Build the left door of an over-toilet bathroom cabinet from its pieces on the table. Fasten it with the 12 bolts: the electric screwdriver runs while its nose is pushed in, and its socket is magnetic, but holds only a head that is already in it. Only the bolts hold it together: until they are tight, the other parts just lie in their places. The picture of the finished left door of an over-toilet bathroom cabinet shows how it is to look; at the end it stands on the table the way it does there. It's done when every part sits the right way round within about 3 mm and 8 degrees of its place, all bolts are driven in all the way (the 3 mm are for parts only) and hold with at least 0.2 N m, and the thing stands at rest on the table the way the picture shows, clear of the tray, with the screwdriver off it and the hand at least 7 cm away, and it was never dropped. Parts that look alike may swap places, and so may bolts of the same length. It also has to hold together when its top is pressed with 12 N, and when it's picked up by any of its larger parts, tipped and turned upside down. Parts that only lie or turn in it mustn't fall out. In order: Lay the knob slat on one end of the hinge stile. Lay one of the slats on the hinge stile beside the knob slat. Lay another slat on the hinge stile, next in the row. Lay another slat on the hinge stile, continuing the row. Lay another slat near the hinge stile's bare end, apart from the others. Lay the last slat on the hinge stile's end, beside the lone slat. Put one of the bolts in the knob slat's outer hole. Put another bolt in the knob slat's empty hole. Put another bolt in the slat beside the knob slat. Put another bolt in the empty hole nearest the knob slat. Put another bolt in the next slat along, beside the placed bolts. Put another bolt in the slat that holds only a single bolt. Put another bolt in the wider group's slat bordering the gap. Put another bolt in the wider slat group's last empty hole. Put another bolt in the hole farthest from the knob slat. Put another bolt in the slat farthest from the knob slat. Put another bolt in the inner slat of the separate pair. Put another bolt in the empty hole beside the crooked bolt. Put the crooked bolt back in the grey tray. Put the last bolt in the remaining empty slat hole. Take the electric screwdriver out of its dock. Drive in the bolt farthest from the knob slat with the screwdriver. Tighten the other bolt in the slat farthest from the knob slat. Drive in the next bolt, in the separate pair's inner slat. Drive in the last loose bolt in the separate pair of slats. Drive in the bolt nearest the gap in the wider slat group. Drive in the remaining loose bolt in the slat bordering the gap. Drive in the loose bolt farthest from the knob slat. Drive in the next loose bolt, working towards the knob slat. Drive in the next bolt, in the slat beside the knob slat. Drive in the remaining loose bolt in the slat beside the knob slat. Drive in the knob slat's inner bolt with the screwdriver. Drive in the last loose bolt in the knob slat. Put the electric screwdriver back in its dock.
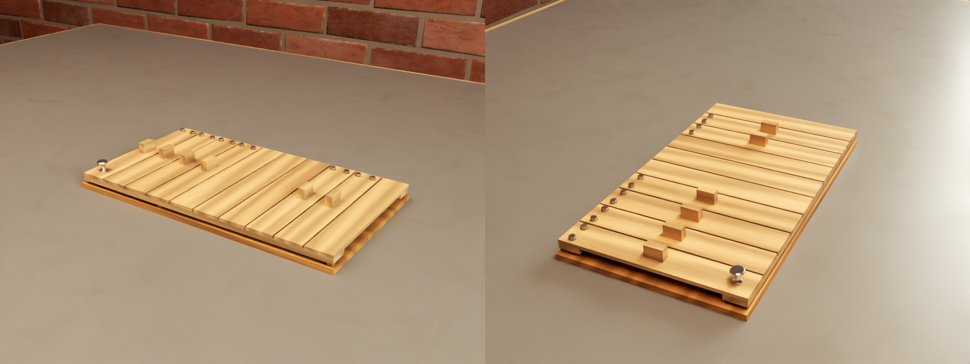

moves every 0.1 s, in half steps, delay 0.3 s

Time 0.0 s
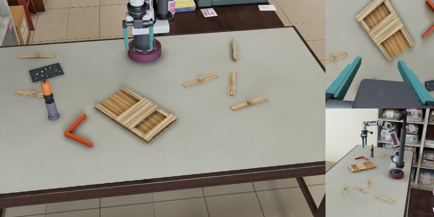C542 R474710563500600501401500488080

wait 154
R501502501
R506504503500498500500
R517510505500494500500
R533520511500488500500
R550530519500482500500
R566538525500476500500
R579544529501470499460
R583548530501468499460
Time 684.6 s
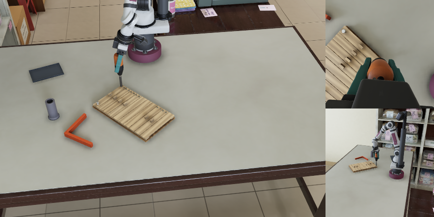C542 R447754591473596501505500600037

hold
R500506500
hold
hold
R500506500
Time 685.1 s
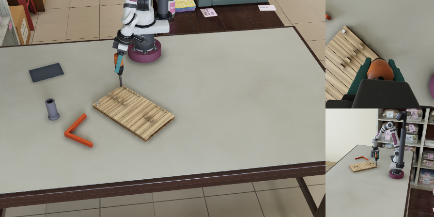C542 R447754591473596501505500600037

hold
hold
R500506500
hold
hold
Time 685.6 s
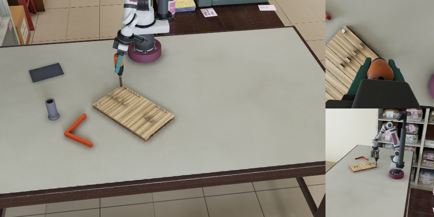C542 R447755591473596501504500600037

hold
hold
hold
hold
hold
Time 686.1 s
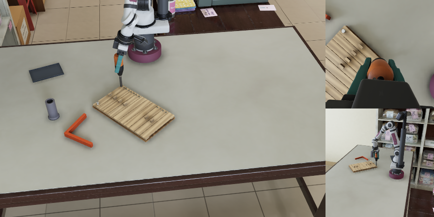C542 R447755591473596501505500600037

hold
hold
hold
hold
hold
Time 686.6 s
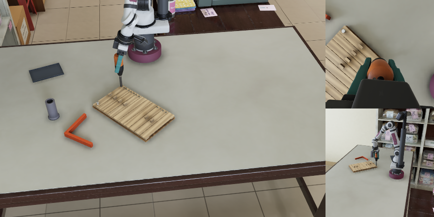C542 R447755591473596501505500600037

hold
hold
hold
hold
hold
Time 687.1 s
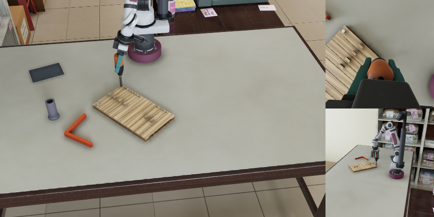C542 R447755591473596501505500600037

hold
R500504500
R501496499501500501500
R504492496505500507500
R511496491509500511500
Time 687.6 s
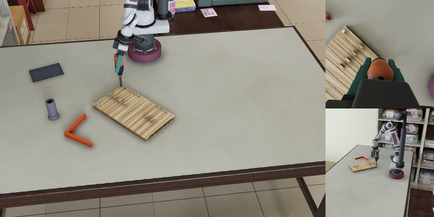C542 R447755591473596501505500600037

R515498487515502516500
R519500482516500521500
R522500482516500521500
R522502482516500521500
R519504482515498519500
